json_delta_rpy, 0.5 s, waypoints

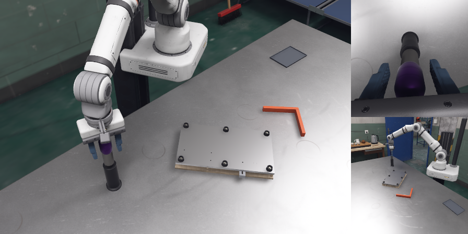R 86 -647 930, 0 1 -100, -74 -67 0, 58. Base. Camera 449 -1152 1651, -22 67 -71, 95 31 0

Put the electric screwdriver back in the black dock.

{"arm": {"position": {"x": -1.4, "y": 0.1, "z": 86.7}, "rotation": {"roll": -0.5, "pitch": -0.3, "yaw": 0.1}}, "base": {"forward": 0.6, "left": 0.0, "turn_left": 0.0}}
